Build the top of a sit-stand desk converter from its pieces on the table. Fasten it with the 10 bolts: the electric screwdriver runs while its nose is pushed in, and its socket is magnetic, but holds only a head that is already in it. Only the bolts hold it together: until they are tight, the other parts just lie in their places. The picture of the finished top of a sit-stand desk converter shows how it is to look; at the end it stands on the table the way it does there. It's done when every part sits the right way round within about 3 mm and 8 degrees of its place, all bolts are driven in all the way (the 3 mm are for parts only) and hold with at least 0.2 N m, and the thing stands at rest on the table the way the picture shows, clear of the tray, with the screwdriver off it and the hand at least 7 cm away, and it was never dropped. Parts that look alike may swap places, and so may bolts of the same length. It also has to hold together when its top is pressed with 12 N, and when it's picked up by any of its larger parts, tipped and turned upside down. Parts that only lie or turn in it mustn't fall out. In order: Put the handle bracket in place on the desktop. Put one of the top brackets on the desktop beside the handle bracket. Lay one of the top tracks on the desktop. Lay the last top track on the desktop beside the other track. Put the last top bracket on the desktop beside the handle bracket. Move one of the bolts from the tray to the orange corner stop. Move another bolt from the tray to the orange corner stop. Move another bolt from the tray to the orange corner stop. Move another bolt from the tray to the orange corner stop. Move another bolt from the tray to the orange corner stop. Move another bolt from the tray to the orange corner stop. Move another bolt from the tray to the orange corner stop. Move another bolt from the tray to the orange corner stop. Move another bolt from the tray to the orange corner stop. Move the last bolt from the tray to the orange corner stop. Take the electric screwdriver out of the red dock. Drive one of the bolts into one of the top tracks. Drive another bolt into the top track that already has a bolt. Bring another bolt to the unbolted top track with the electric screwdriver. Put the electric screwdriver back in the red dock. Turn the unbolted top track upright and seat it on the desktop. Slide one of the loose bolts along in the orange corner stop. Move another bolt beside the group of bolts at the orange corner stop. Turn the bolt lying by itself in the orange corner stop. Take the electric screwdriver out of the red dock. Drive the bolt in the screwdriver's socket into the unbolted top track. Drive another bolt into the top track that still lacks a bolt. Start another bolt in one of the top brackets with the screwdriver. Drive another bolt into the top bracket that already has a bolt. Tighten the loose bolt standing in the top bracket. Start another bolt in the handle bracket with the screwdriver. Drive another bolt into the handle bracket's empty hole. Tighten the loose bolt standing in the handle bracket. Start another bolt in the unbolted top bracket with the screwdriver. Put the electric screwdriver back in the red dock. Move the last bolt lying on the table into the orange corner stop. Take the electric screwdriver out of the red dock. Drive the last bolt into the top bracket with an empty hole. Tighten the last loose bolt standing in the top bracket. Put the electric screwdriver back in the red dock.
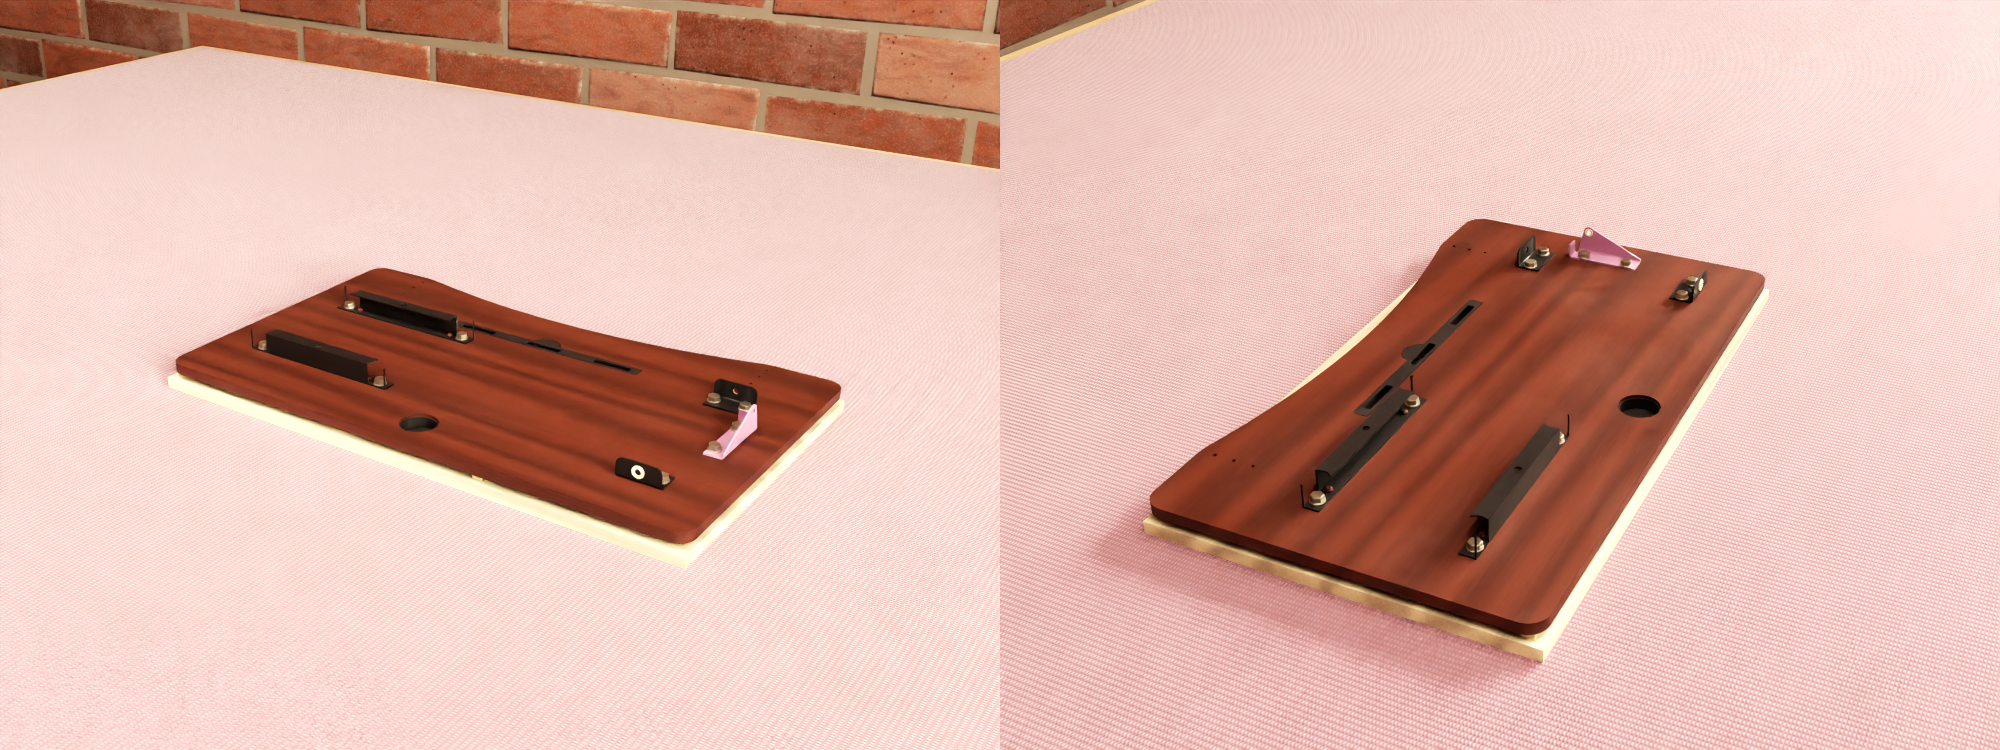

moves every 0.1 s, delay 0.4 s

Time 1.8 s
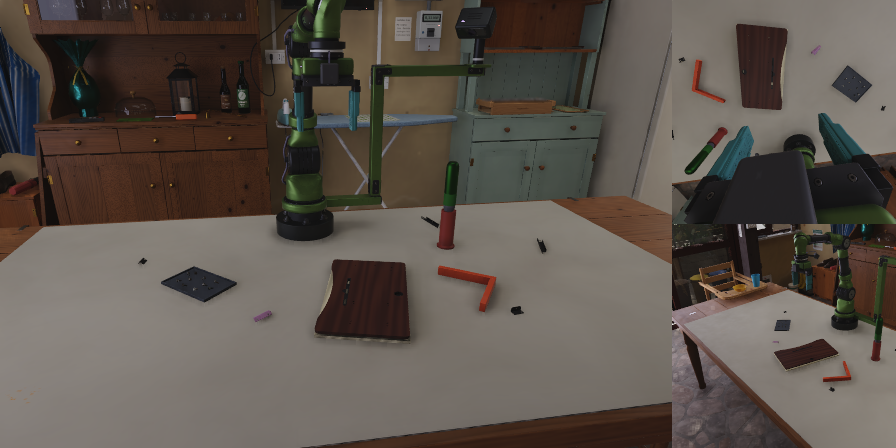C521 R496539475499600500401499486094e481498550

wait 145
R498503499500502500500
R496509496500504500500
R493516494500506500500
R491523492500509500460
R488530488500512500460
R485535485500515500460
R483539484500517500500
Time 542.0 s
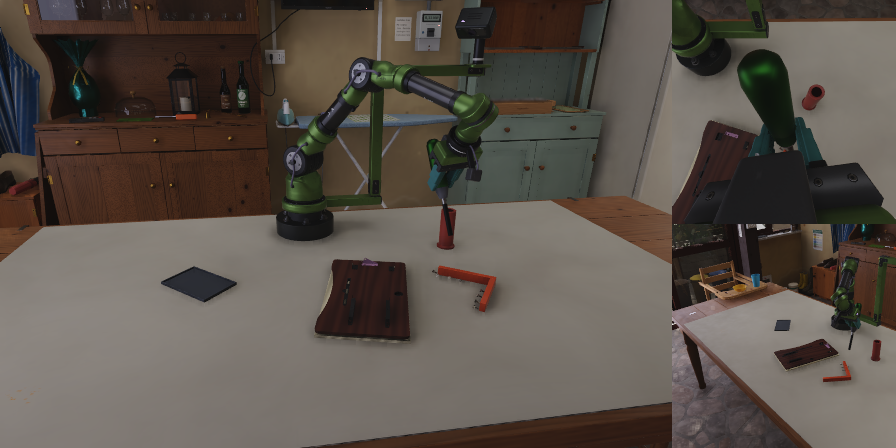C521 R561578506485582555593494535032e520517533

R489520472490487491500
R489521473491488491500
R488522472492488490500
R488523472492488489500
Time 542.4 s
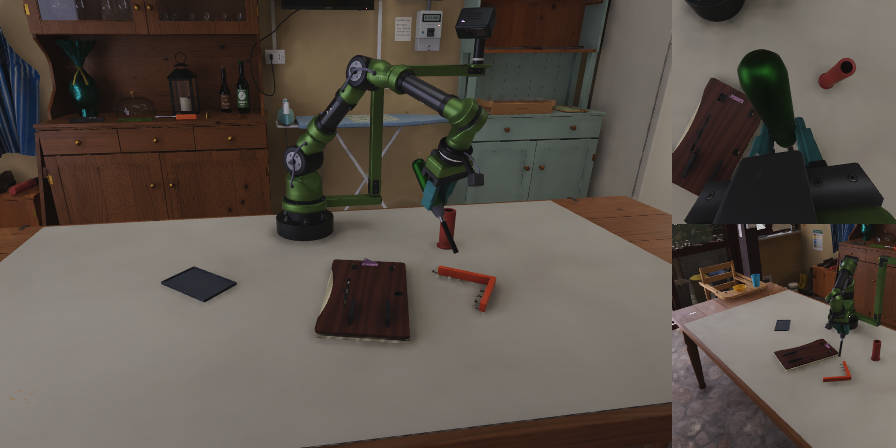C521 R555586493486592538584491553032e518516532

R489524473493489489500
R492524476494490491500
R494524479495491492500
R495521486497494494500
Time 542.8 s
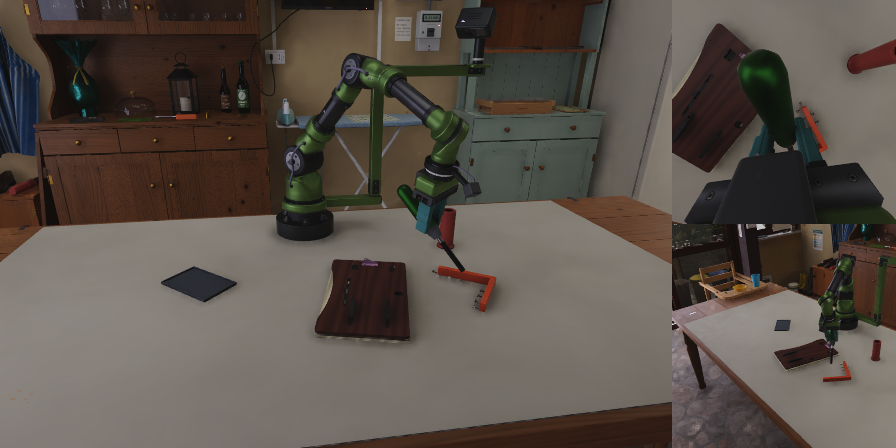C521 R550596480494597522571488570032e515515530

R496515492498497497500
R499508497
R500502499
hold
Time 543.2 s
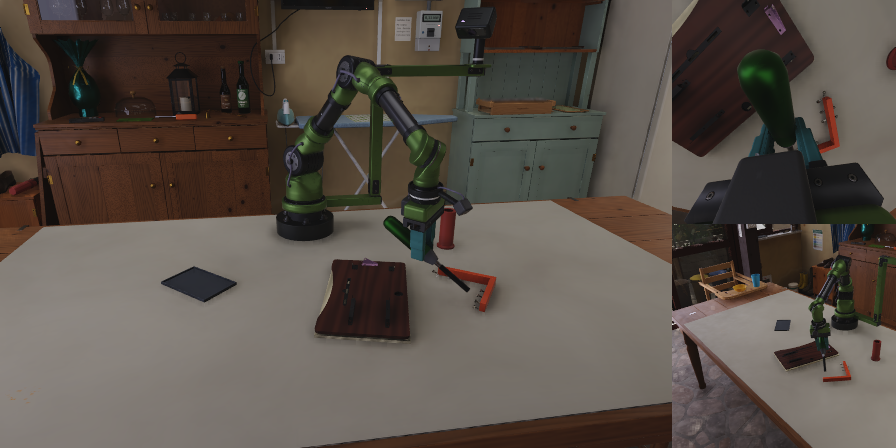C521 R546607470506599513556486581032e512516525

hold
hold
hold
hold
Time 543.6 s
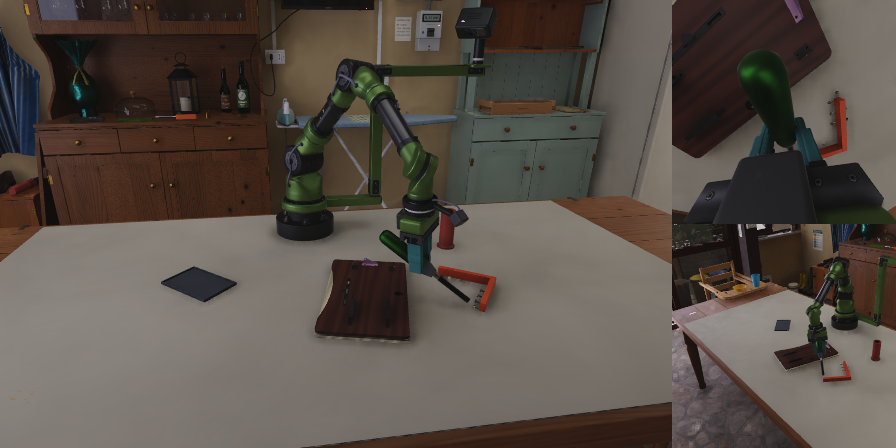C521 R545611468508599511554486583032e512517523

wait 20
R501500500
R502503499
R502505499
R501505500
R501503500
R502502499
R502501499
hold
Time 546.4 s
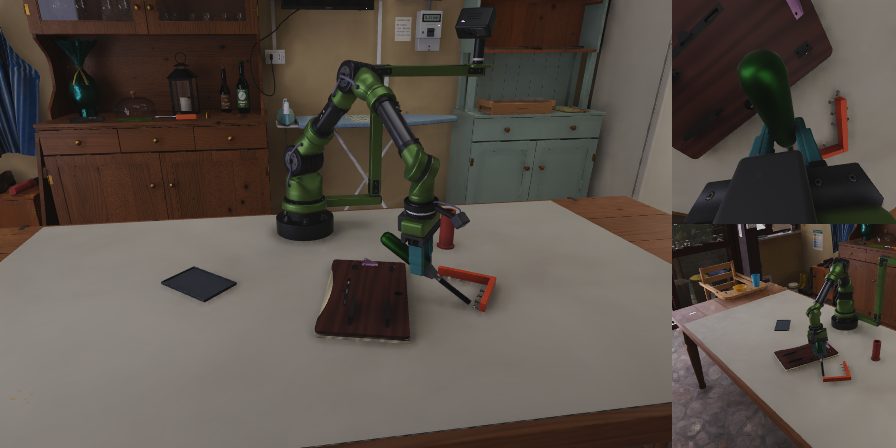C521 R546612467508599511554486583032e513518523

hold
hold
hold
Re504502501
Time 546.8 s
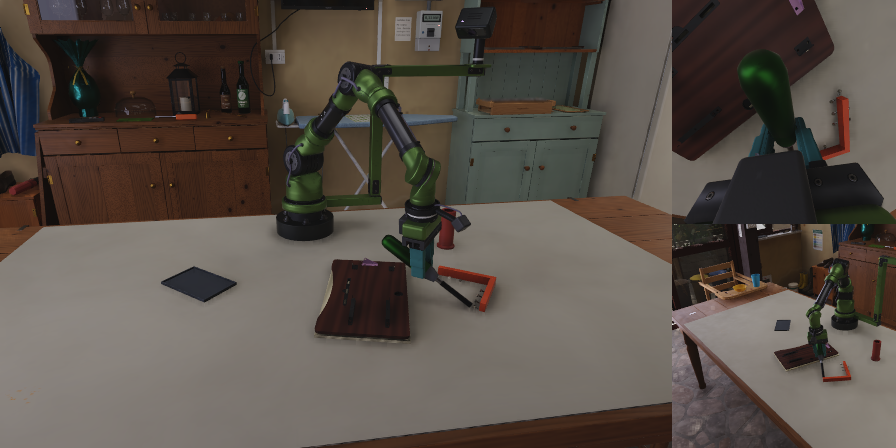C521 R547614467509599511554486583032e513519522

hold
R500500500
hold
hold
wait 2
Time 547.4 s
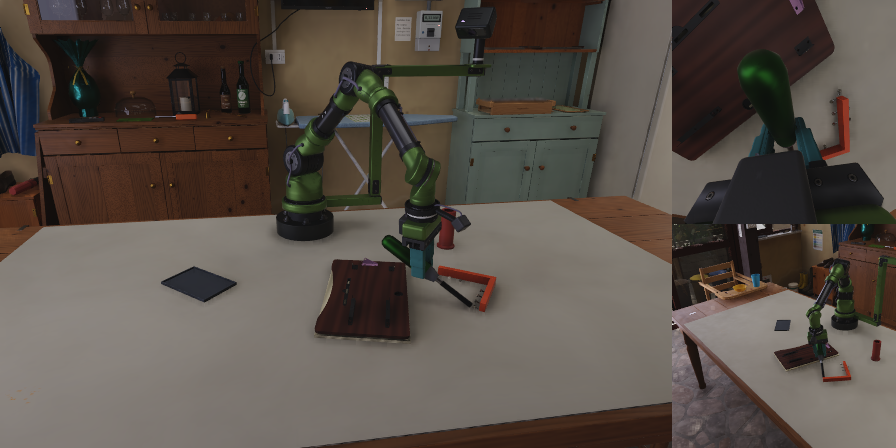C521 R547614467509599511554486583032e514519522

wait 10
R500498500498499501500
R499498500496497503500
R499498500493496505500
R499499500490494505500
R500499500488493506500
R499499499488494506500
R500499500490495505500
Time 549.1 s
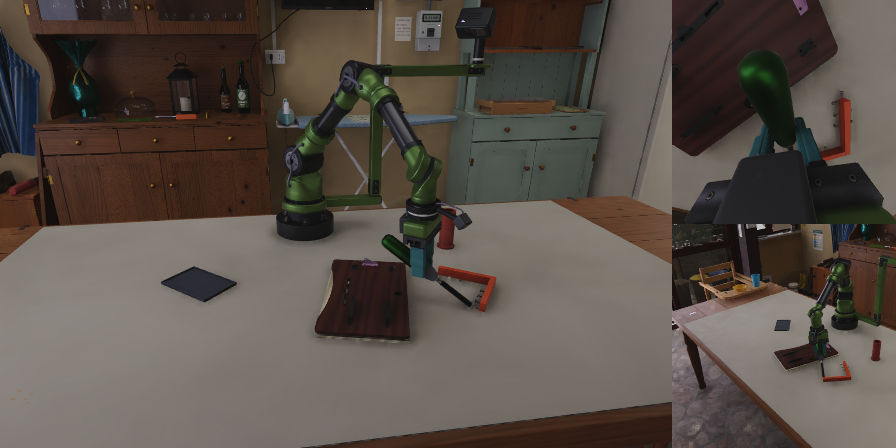C521 R546614467505600507552491585032e514518524

R500499500493496504500
R500501499
R501501499
hold
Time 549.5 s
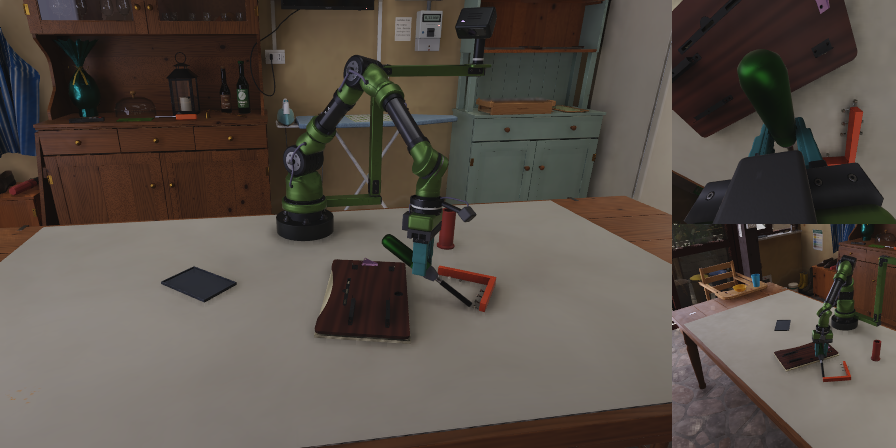C521 R546614467497599490544510589032e517516530

R500500500500500501500
hold
hold
Re505502502
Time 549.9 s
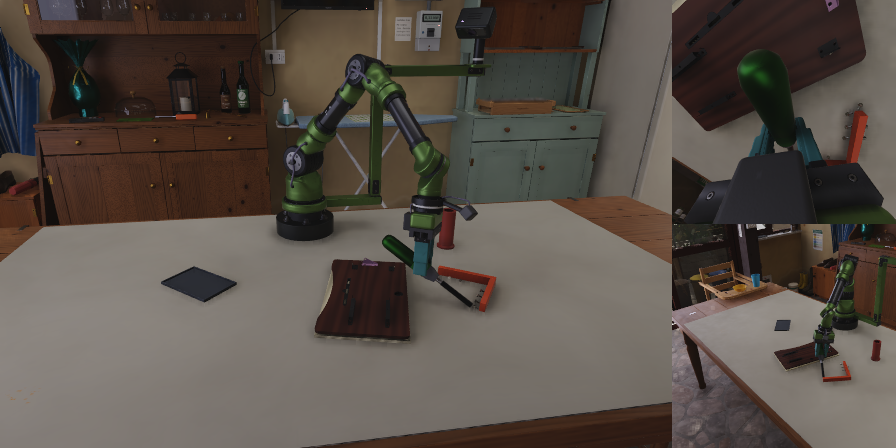C521 R546614467495599485541515590032e518515533

hold
hold
hold
hold
hold
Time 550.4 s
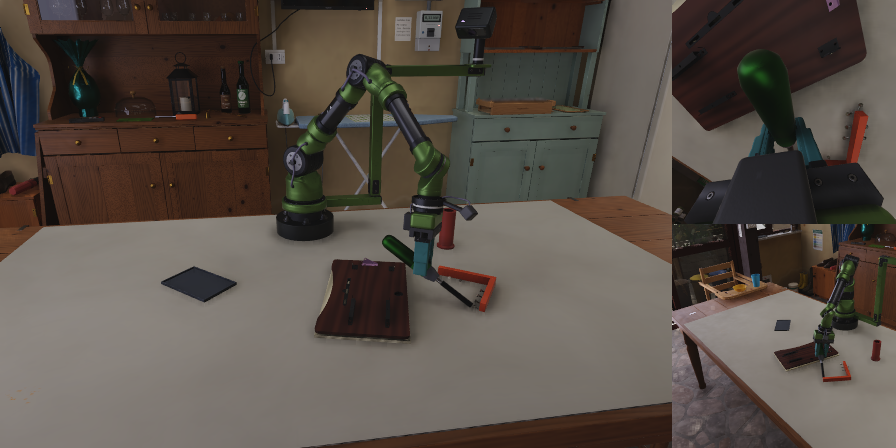C521 R546614467495599485541515590032e519515533

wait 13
R500500500500500501500
R500499500498499502500
R500498500496497503500
R499498499493495505500
R499498499490493506500
R499498500488492506500
R499498499488492506500
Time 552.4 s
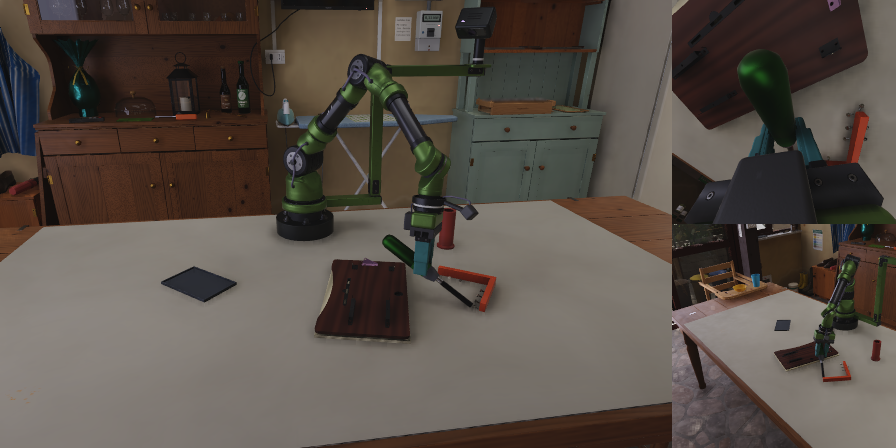C521 R546614467494598483539518590032e519516534

R499498499490493506500
R499500500492495505500
R500501500
R501501499499499501500
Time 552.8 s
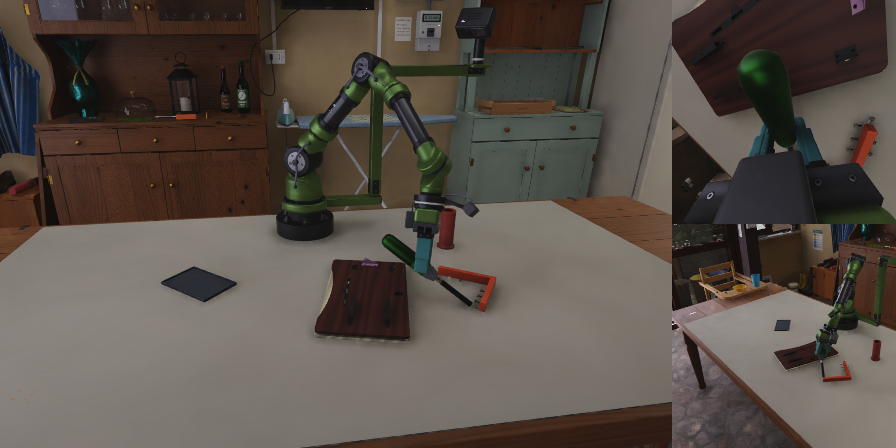C521 R546614467488594467527535590032e522515540

hold
hold
hold
hold
